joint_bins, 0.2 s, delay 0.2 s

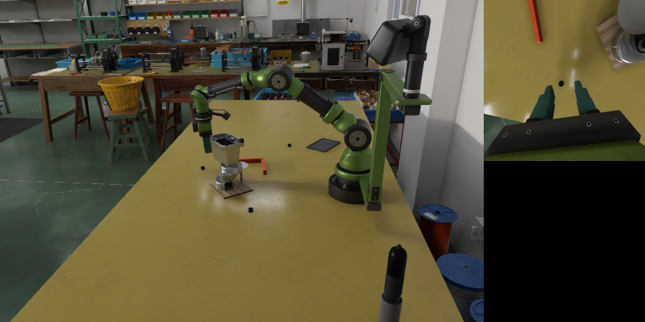R joints 6 50 -7 59 -29 83 -49, 547 -133 110, -1 -17 -99, -27 95 -16, 40. Camera 173 1244 648, 16 -91 -39, -99 -16 -4

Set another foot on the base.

138 135 133 131 146 106 142 109
